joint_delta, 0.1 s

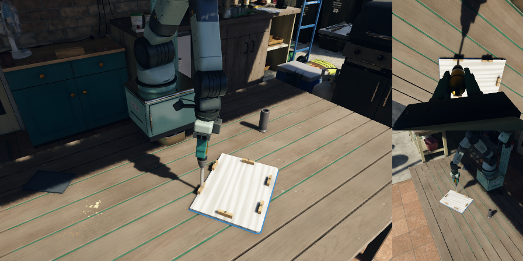R joints -8 32 -16 123 10 30 -58, 381 -78 179, -6 -5 -100, -69 73 0, 32. Camera 930 -479 697, -69 47 -55, 56 83 1

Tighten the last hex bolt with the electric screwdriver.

R502502501500500498499468
